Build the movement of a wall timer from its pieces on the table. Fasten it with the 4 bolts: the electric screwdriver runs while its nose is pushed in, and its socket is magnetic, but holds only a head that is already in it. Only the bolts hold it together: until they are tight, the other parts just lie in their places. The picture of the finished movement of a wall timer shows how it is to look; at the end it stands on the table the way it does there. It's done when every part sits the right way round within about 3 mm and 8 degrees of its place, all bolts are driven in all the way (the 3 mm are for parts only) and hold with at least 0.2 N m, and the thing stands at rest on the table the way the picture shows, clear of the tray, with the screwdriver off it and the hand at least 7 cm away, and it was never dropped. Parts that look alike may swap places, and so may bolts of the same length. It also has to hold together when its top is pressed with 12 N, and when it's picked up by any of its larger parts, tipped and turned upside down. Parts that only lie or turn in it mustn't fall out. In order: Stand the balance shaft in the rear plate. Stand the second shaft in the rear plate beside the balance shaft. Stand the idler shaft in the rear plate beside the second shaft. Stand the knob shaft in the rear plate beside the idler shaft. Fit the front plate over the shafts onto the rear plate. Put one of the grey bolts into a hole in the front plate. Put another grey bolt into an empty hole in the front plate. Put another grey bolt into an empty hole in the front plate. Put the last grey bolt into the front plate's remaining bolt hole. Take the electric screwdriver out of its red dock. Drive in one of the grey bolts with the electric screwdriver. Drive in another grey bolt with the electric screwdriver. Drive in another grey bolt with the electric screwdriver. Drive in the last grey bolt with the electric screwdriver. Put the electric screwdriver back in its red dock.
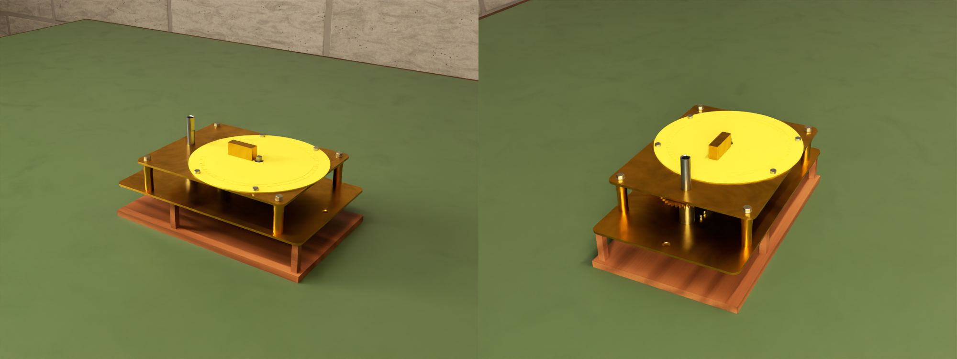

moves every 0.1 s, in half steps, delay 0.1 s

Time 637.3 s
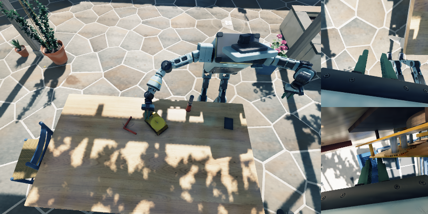C560 R467836417494524403600499494014e510790529 L747789443499599486404503527030e792766505

R501476518
R500472516
R501476511
R503486505
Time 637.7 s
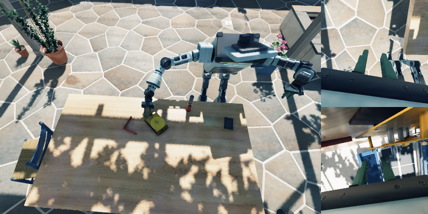C560 R467831421494524403600499494030e508785534 L747789443499599486404503527030e792766505

R501494502
hold
hold
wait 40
R500496500
